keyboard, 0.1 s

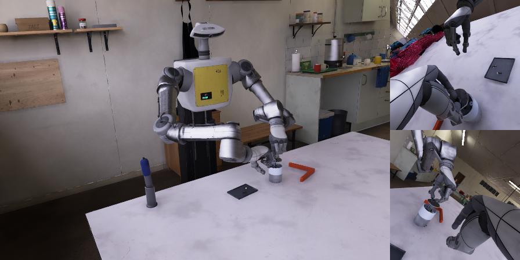R 255 532 1136, 39 89 24, 75 -46 47, 9, tips 16 33 134, 16 68 135, 7 47 80, -11 43 71. L 335 553 1294, -5 100 -4, -5 4 100, 2, tips 17 -37 122, 19 -63 124, 7 -48 68, -11 -46 60. Base. Camera 1427, -2 29 96, 100 7 0

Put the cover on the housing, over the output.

L> f2 w1 k1 j1 x2
